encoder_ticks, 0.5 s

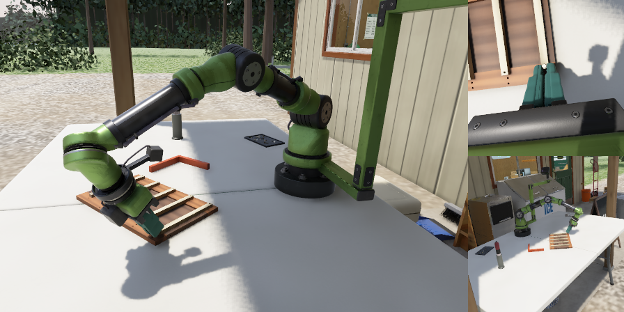R joints -36 63 -16 56 -31 114 -55, 415 200 33, -41 -34 -85, -65 76 0, 6. Camera 393 787 382, -22 -92 -33, -97 22 2
1635,2761,1861,2688,1691,3350,1422,6

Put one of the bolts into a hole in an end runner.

1636,2763,1862,2690,1695,3342,1427,0
